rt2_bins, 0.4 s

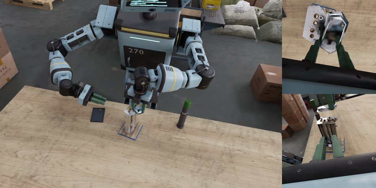R 468 -152 195, 0 97 -24, 100 0 0, 16. L 497 45 218, 0 0 -100, 20 98 0, 43. Base. Camera 1244 134 1007, -73 -8 -67, -18 98 8

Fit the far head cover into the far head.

0 128 128 128 128 128 128 217 122 100 121 128 128 128 175 128 128 128
